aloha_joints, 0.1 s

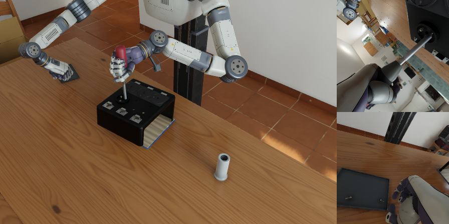R joints 61 22 -62 39 80 -107 -126, 561 -261 786, -4 -18 -98, -81 58 -7, 4, tips 17 33 107, 18 60 108, 7 43 74, -10 40 66, -21 39 60. L joints 22 43 -33 128 -7 -56 -43, 591 229 1039, 86 50 -6, -48 85 20, 0, tips 36 -62 104, 20 -34 73, 6 -35 74, -9 -28 70, -21 -27 69. Torso joints 704. Base. Camera 1078 919 1611, -55 -50 -66, -67 74 0
[0.385, 0.748, -0.583, 2.232, -0.122, -0.975, -0.758, 0.00, 0.036, -0.062, 0.104, 0.020, -0.034, 0.073, 0.006, -0.035, 0.074, -0.009, -0.028, 0.070, -0.021, -0.027, 0.069, 1.057, 0.375, -1.077, 0.688, 1.398, -1.866, -2.195, 0.04, 0.017, 0.033, 0.107, 0.018, 0.060, 0.108, 0.007, 0.043, 0.074, -0.010, 0.040, 0.066, -0.021, 0.039, 0.060, 0.704, 0.000, 0.000, 0.000]

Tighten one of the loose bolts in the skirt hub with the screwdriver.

[0.388, 0.748, -0.583, 2.236, -0.112, -0.983, -0.759, 0.00, 0.034, -0.073, 0.097, 0.021, -0.042, 0.055, 0.006, -0.043, 0.051, -0.010, -0.042, 0.049, -0.023, -0.041, 0.049, 1.056, 0.378, -1.076, 0.693, 1.399, -1.866, -2.193, 0.04, 0.017, 0.033, 0.107, 0.018, 0.060, 0.108, 0.007, 0.044, 0.074, -0.010, 0.040, 0.066, -0.021, 0.039, 0.060, 0.704, 0.000, 0.000, 0.000]
